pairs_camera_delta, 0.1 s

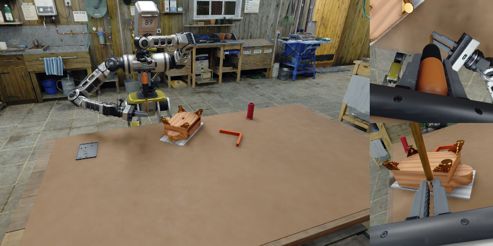R -220 -48 1295, 99 11 8, 3 43 -90, 8. L -211 -209 1216, 1 90 43, -96 13 -25, 33. Base. Camera 1407, 0 -90 -44

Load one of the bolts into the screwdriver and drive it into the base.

R: position x=+0 y=+0 z=+0 rotation rx=-0.1 ry=+0.0 rz=+0.0 grip=+1 | L: position x=+0 y=-1 z=+0 rotation rx=+0.2 ry=+0.0 rz=+0.0 grip=-33 | base forward=+0 left=+0 turn_left=+0.0
